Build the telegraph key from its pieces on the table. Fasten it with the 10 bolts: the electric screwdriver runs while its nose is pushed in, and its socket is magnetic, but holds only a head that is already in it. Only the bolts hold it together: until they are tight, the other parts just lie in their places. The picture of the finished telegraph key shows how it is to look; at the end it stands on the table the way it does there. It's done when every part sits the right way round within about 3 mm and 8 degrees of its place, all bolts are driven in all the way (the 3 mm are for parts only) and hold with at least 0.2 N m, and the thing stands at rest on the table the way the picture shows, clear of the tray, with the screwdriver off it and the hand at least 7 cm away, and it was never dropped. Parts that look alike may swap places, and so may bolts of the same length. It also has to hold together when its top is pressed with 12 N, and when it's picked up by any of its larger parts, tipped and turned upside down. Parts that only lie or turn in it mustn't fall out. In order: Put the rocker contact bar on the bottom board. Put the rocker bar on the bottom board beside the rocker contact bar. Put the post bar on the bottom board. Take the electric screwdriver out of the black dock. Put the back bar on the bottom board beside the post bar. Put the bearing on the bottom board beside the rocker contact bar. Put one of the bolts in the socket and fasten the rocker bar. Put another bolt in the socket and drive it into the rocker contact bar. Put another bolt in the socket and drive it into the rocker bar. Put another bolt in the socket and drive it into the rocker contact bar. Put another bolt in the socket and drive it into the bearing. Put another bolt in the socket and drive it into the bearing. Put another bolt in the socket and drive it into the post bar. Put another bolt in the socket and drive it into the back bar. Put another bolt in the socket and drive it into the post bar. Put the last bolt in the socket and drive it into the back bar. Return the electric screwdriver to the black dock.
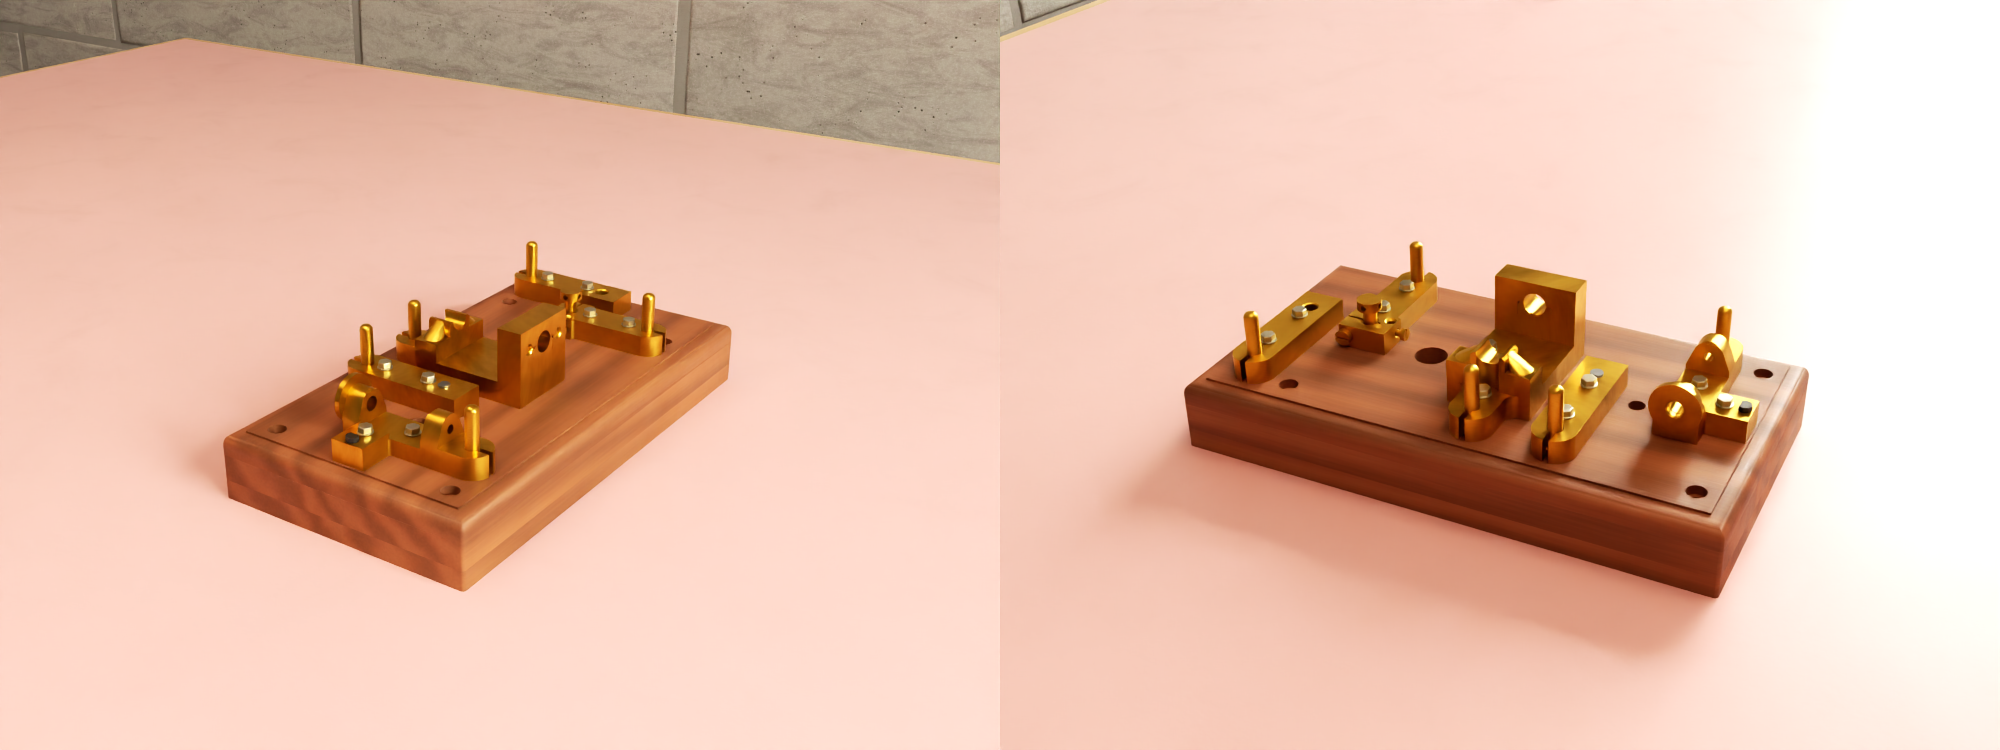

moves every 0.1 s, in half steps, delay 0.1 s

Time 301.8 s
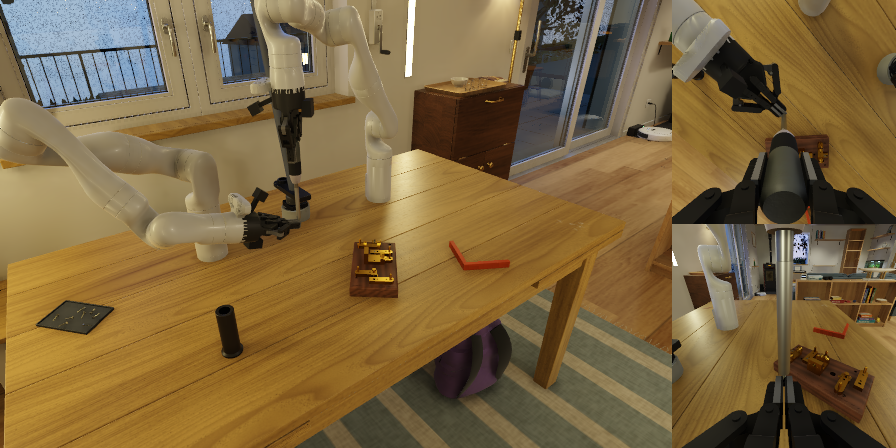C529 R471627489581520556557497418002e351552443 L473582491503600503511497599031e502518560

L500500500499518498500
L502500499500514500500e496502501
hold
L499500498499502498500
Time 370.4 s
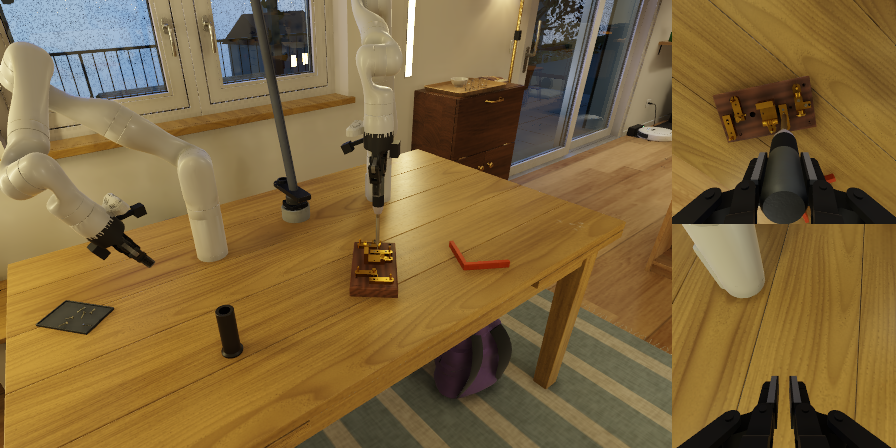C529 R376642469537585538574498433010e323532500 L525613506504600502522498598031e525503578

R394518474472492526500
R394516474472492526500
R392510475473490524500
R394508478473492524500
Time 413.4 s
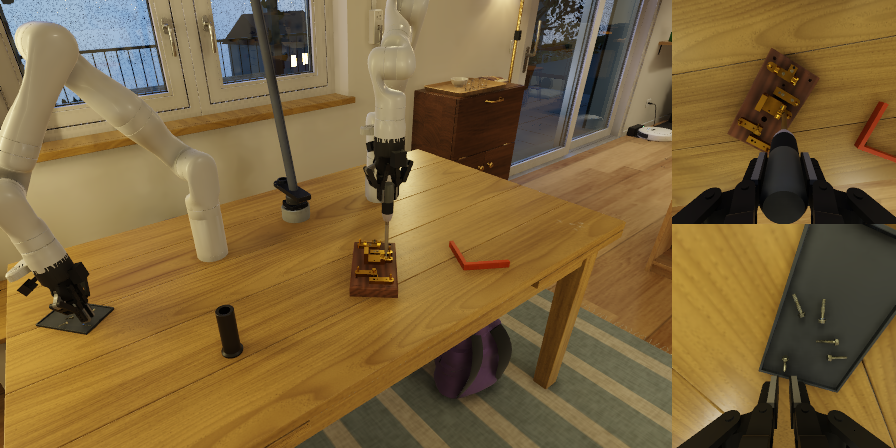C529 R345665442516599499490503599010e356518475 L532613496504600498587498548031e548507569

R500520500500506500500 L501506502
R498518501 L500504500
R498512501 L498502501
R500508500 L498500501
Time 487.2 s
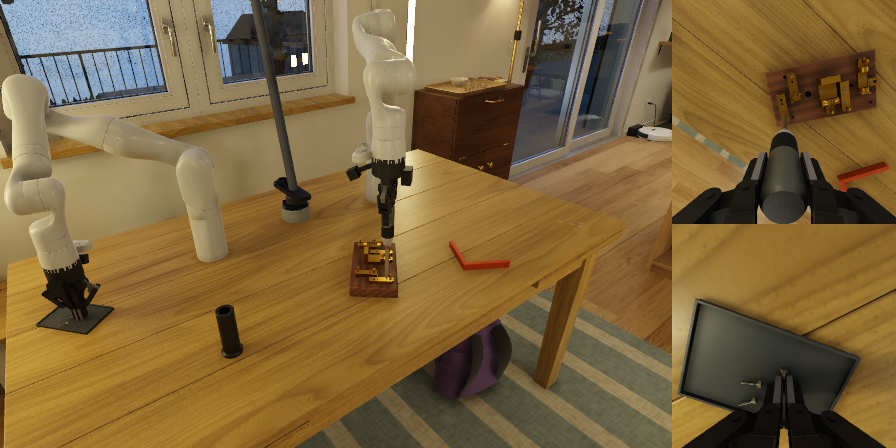C529 R336669452497600506599502514002e308551512 L528617472504600502522497597031e525521548

hold
hold
hold
hold
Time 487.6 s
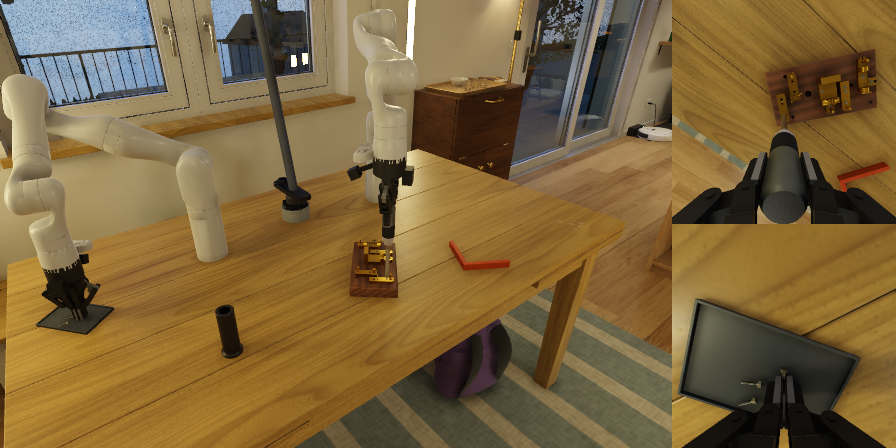C529 R336669452497600506599502514002e308551512 L529617472504600502522498597031e525521548

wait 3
L500504500
R498502501 L500506500
R498494501 L501508502
R498482501 L501510502
R504464502500502497500
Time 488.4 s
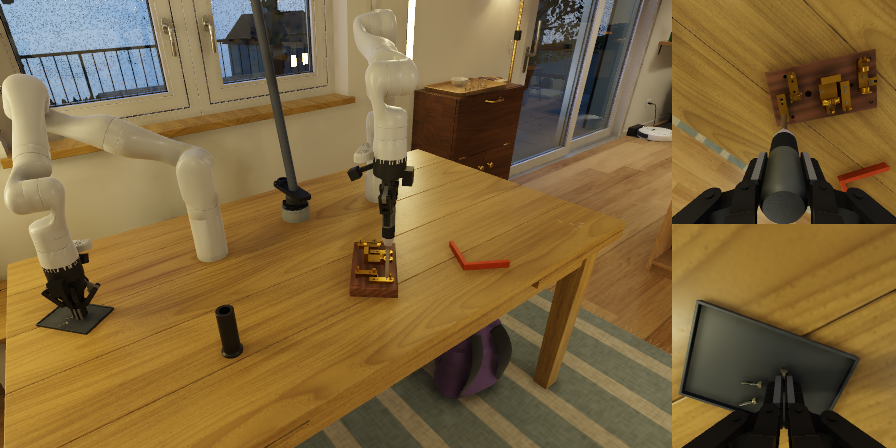C529 R336668452497600506599502514002e308551512 L529617472504600501522498597031e525521548

R510450503500504497500
R523444507500514497500 L500510500
R540446512500524497500
R564456514500534497500e557424491
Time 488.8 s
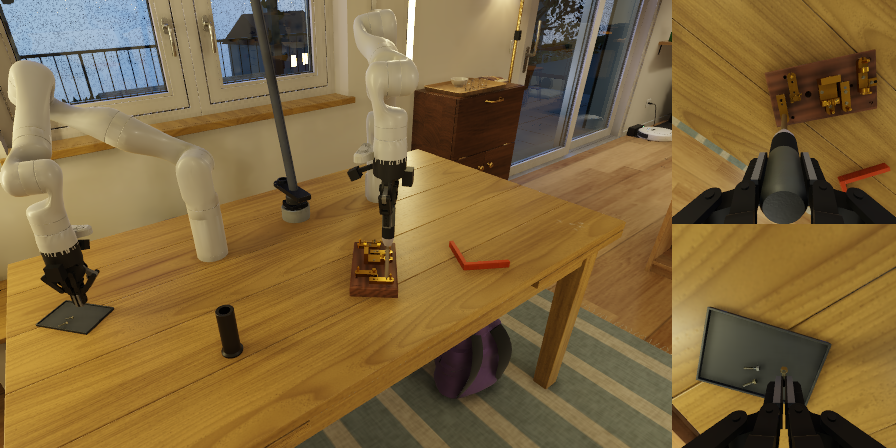C529 R340658454499600506600501506002e312544516 L529617472503600502522498597031e525521548

R581466510502542499500e587398468
R585472502502548499500e608392454
R579474494503550498500e613404453
R579478491506546495500 L500510500
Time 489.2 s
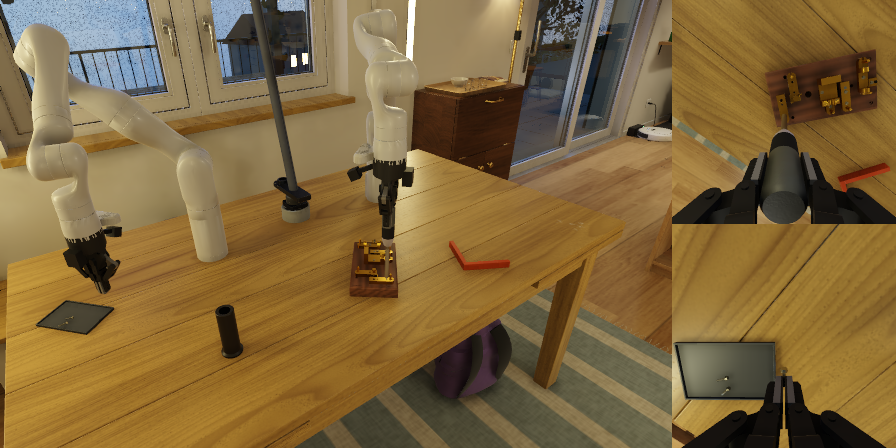C529 R355651455500600507598501479002e329524510 L528617472503600502522498597031e525521548

R584480493512540493500
R588482513519530488500 L500510500
R595482535525520483500 L501510502
R597486554530514479500
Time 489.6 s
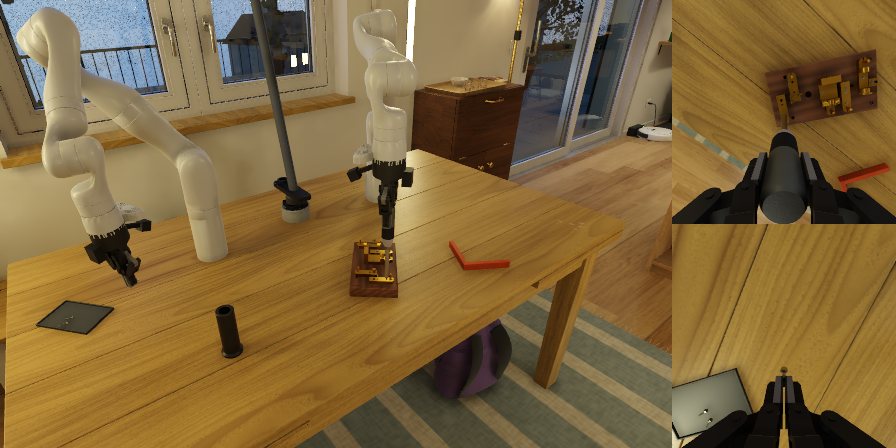C529 R376646457509598516586500449002e343516500 L528617472504600502522498597031e525521548

R599488560533512477500
R598488551533510474500 L500510500
R595488538532510475500
R590486531532510475500
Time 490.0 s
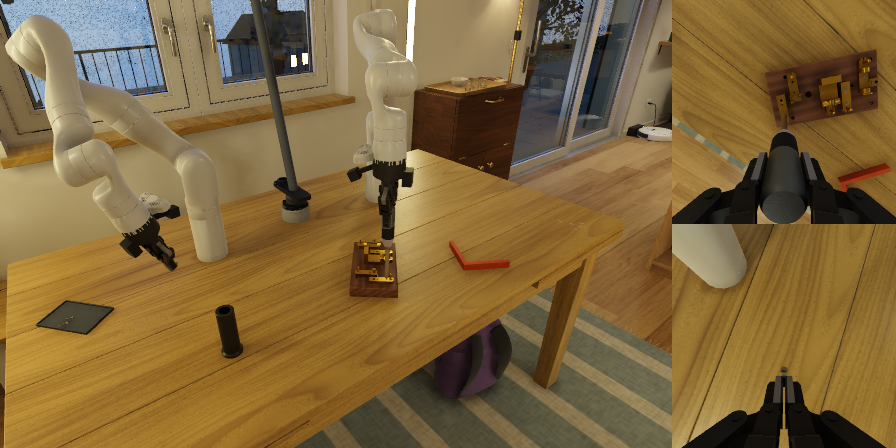C529 R397642468527590535581499441002e341519492 L528618472504600501522498597031e525521548

R586484529530510474500
R582484527529512472500
R581482523529512472500 L502510499
R582482520529510472500
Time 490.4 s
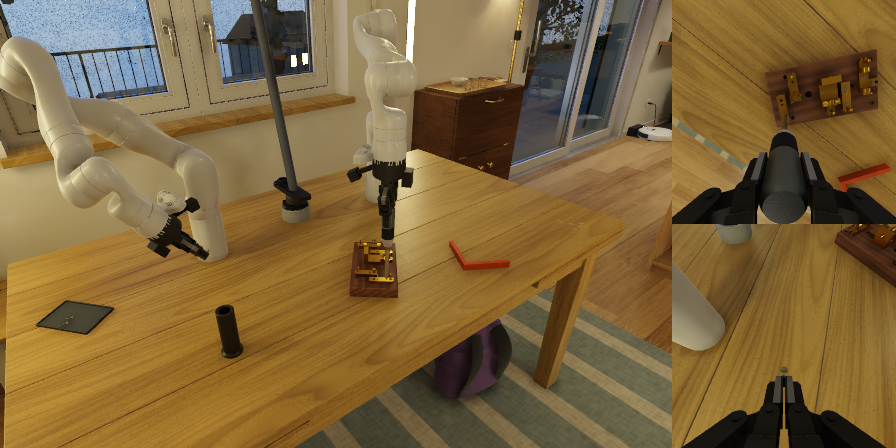C529 R415638474545574550575498434002e337529480 L528618472504600502522498597031e525521548

R582484517528510471500
R580486519528512471500
R580484521526512472500
R581484523525512470500
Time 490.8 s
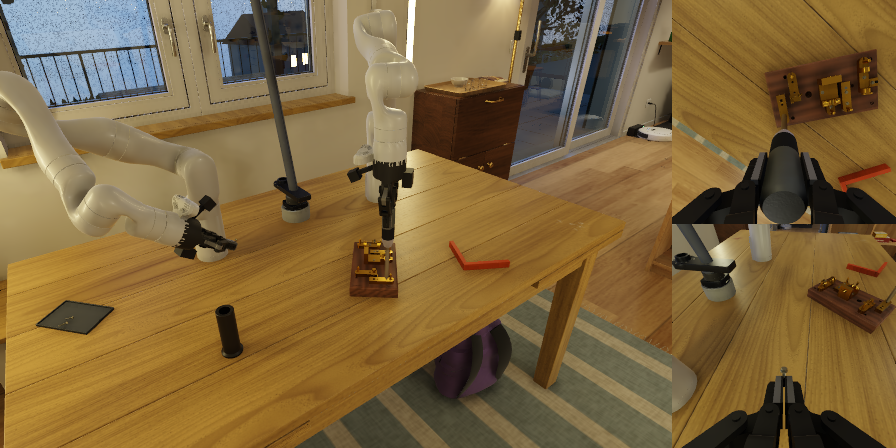C529 R433634477562552559570498428002e331543467 L528618472503600502522497597031e525521548

R582484520524514469500
R580486519524514469500
R578486518522512470500
R574488521521510471500 L502510499
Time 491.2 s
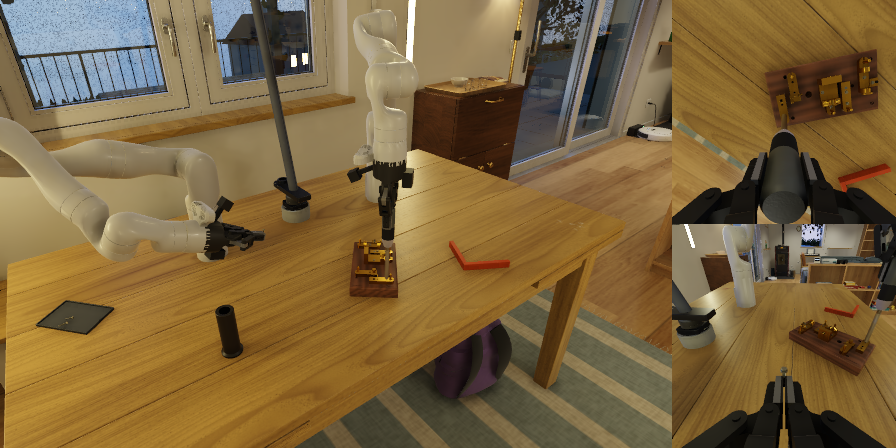C529 R450630481575526560563497422002e327564457 L528618472503600502522498597031e525521548

R570488522519510475500
R562492525514508482500
R554496527506506488500 L500510500
R543498522502504493500
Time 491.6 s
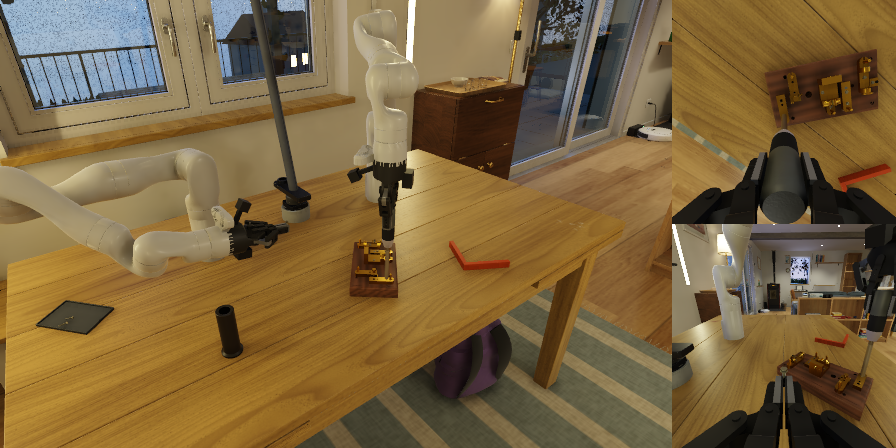C529 R465628486581507558558498419002e327586448 L529618472503600502522497597031e525521548

R532498518
R520498512 L501510502
R511498507
R504500502 L501510502
